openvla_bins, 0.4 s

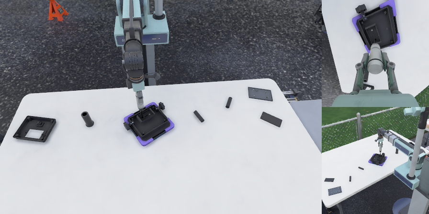R -106 -48 935, 1 60 80, 30 76 -57, 34. Base. Camera 949, 0 -61 -79

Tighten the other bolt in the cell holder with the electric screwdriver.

128 129 129 128 128 128 0 128 128 128
